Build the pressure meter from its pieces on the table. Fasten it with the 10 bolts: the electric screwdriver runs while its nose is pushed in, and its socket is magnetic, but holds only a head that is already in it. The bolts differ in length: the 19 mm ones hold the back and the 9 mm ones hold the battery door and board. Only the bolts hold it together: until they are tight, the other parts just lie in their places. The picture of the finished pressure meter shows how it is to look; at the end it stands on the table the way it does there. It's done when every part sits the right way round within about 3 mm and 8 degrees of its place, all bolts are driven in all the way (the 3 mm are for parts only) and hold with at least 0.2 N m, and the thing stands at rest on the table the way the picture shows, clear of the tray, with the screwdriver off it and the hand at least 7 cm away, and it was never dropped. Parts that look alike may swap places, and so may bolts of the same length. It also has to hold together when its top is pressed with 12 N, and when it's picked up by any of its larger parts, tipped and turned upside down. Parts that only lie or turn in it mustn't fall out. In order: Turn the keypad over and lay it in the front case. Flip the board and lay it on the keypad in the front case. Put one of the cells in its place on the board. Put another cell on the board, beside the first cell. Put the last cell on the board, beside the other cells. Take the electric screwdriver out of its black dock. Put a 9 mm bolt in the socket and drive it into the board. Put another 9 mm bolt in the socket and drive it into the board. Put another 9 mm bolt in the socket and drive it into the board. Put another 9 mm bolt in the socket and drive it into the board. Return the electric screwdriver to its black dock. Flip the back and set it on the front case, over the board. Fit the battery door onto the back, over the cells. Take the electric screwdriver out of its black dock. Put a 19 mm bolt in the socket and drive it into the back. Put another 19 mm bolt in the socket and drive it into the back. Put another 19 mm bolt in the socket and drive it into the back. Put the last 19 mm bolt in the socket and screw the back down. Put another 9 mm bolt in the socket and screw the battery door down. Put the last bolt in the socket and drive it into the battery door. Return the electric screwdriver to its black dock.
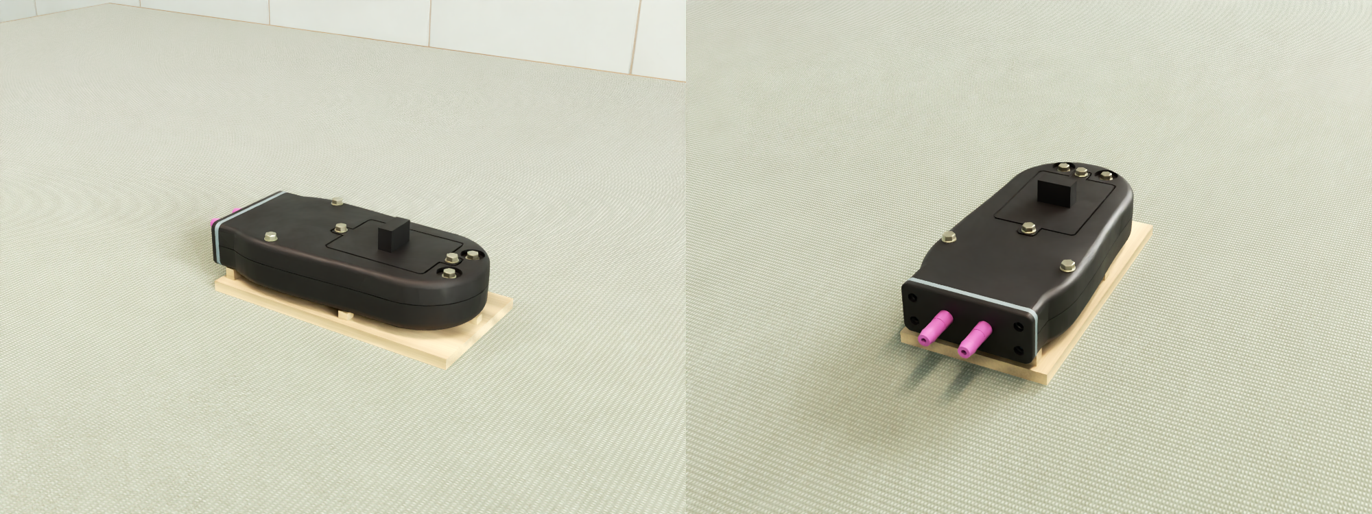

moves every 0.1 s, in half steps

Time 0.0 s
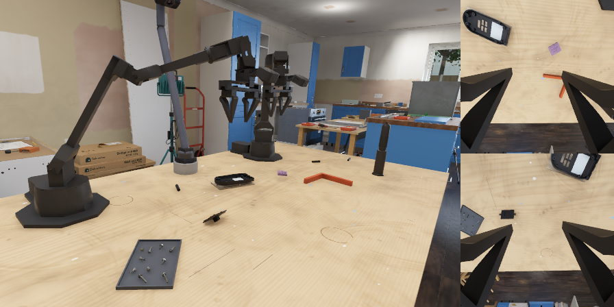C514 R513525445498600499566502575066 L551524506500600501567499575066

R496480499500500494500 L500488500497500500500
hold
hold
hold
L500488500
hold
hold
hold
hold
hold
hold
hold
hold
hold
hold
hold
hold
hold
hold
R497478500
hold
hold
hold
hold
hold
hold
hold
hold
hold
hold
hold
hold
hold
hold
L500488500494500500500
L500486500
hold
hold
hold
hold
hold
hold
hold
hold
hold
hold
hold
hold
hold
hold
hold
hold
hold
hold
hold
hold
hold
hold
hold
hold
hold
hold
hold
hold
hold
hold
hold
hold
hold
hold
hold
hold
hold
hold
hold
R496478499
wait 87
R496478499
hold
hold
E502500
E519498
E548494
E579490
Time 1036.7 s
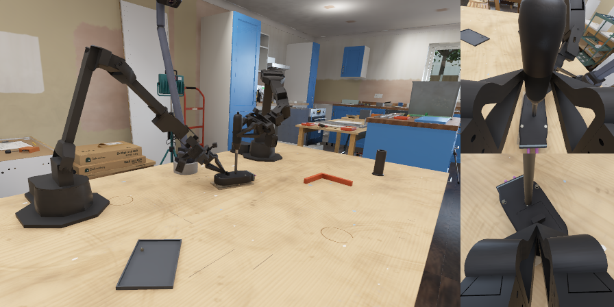C514 R504577480571570499497501400000 L513539478416539463454484587032

L502458514480498502500
L503456521476498500500
L503456524474498501500
L503458524474498501500
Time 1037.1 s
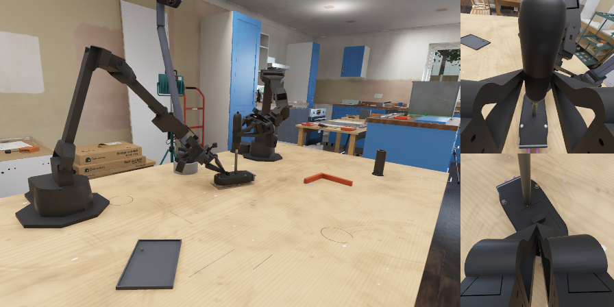C514 R504577480571570499497501400000 L513539480416537461454489588032

L504458523476498503500
L503460521477498502500
L503462519479498503500
L503462516480496502500
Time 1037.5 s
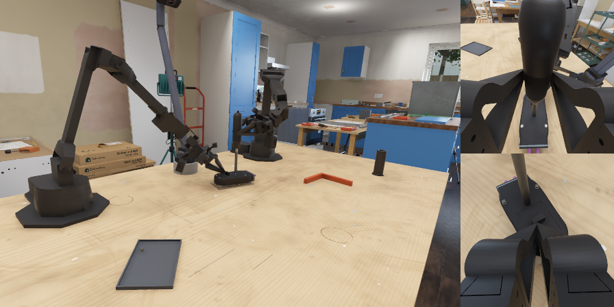C514 R504577480571570499497501400000 L513538483416534458454497589032

L504464513
L502464509
hold
hold
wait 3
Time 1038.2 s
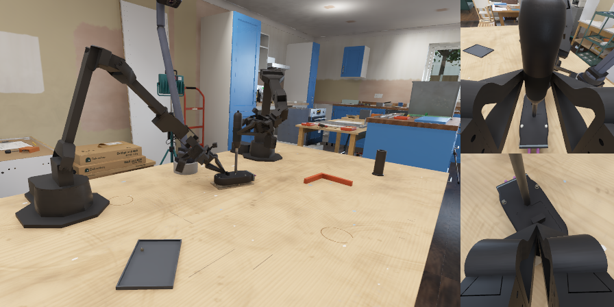C514 R504577480571570499497501400000 L513538484416532456454499589032

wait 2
L501466504
R499502501 L503480506494500500500
R499504501501500501500 L501496507497502497500
R497506500 L502510509502502496500
R497508500 L502520509503504495500
R496510498500500503500 L502530509505504493500
R495514497 L504536507507502493500
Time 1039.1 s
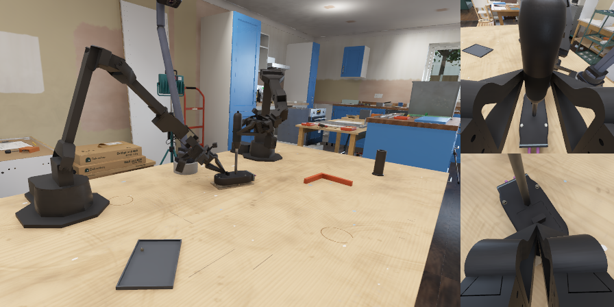C514 R504577480571570499497501400000 L513539485416533457454499589032

L504542507510502493500
L505546509
R495514497498500504500 L505546509512502492500
hold
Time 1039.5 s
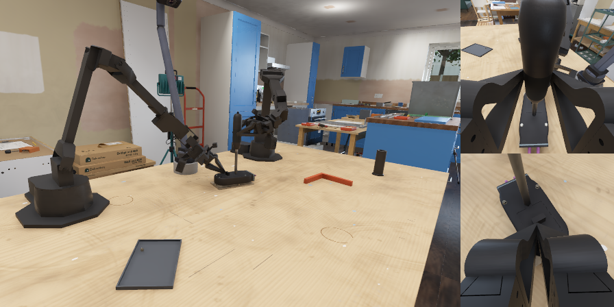C514 R504577480571570499497501400000 L513540485416533457455499589032

L505548509
hold
hold
hold
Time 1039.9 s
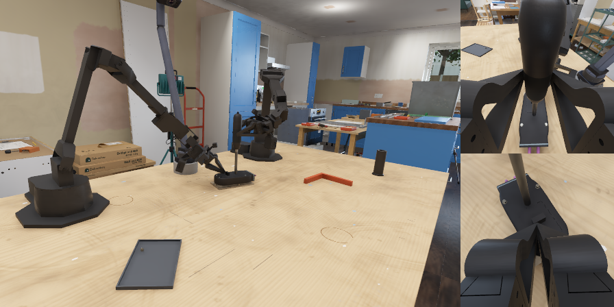C514 R504577480571570499498500400000 L513540485416534458455499589032

L505548509
hold
hold
L505548509
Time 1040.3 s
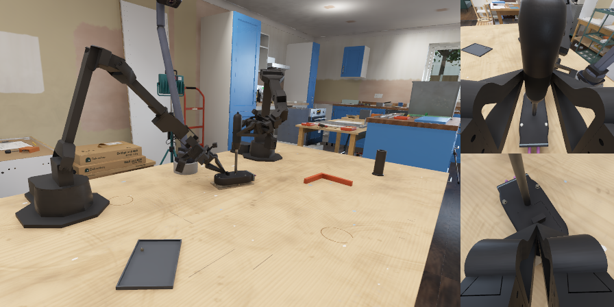C514 R504577480571570499498500400000 L513540485416534458455499589032

hold
hold
L505550509
hold
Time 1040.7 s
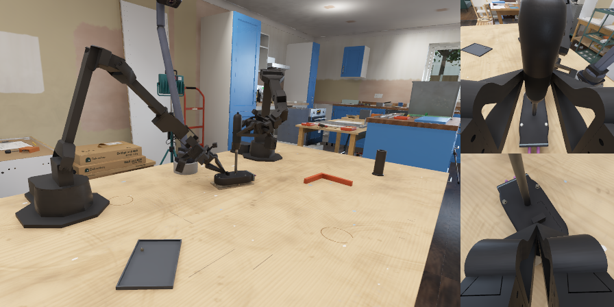C514 R504577480571570499498501400000 L513540485416534458455499589032

hold
hold
L505550509
hold
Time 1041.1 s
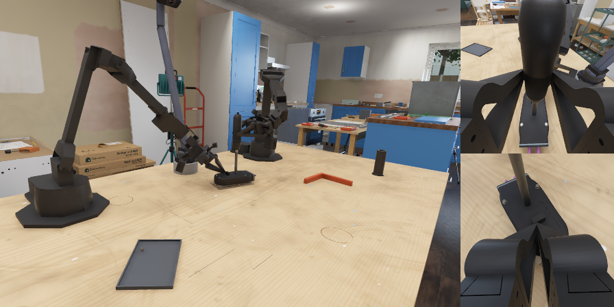C514 R504577480571570499498501400000 L513540485416534458455499589032

hold
L505550509
hold
L505552509510500493500
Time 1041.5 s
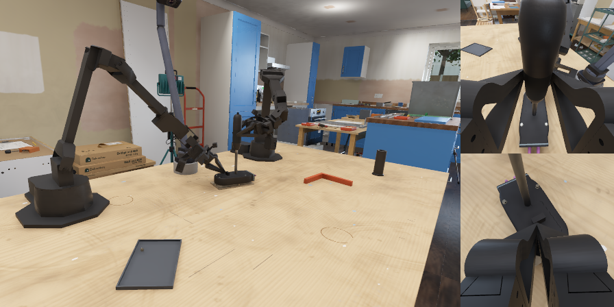C514 R504577480571570499498501400000 L513540485416534458455499589032

hold
hold
hold
L504552510
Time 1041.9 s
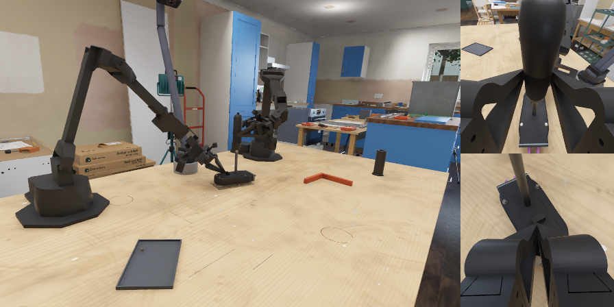C514 R504577480571570499498501400000 L513540485416533457454499589032

hold
hold
L504552510
hold
